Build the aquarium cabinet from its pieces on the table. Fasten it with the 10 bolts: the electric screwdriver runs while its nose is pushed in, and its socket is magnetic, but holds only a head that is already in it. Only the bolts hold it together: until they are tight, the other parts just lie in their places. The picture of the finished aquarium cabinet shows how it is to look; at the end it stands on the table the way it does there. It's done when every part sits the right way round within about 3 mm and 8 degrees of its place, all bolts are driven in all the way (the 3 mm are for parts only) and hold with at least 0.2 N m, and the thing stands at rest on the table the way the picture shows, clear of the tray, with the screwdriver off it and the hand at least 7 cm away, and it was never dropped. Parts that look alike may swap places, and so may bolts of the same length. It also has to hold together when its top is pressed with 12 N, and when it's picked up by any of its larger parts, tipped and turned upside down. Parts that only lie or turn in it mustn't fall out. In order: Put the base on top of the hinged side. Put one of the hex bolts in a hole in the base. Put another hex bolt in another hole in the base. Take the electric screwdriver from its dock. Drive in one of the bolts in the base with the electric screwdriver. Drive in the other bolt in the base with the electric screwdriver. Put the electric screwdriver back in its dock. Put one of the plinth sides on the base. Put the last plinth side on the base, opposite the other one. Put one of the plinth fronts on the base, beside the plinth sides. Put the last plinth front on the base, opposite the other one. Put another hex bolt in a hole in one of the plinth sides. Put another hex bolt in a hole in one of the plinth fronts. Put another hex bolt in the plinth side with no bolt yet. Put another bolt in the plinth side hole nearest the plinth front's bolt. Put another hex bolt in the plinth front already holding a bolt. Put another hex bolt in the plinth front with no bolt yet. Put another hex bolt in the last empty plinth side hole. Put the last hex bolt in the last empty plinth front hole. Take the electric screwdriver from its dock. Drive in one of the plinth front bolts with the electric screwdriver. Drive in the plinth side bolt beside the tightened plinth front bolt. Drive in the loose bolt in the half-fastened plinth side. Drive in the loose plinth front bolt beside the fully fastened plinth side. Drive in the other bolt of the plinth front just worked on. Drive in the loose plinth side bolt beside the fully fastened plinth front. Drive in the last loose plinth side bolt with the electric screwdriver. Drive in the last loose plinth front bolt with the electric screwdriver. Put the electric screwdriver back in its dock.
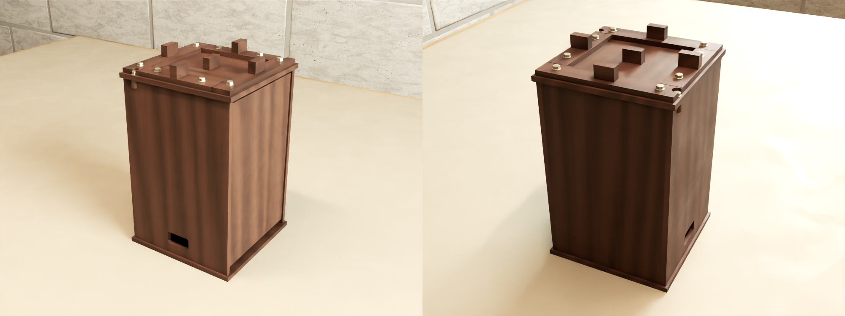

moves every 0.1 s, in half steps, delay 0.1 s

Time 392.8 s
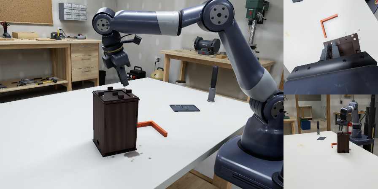C516 R489550458528592529546514412012e557487441

R548510559492492514500
R559520570490492517500
R561526575487490518500
R562534578485488520500
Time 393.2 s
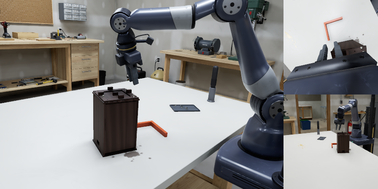C516 R498552470519595525549513414024e569479446

R557538573485486520500
R554538574484486521500
R552534576482486521500
R553532574481486522500
